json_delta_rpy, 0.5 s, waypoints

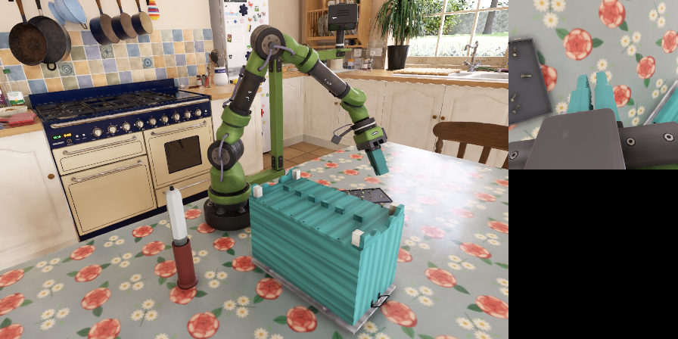R 276 350 141, 49 4 -87, 77 -49 40, 9. Camera 718 -415 500, -75 53 -39, 59 80 -5

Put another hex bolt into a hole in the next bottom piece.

{"arm": {"position": {"x": -39.5, "y": 88.7, "z": -60.4}, "rotation": {"roll": 30.2, "pitch": 3.8, "yaw": -4.3}}}
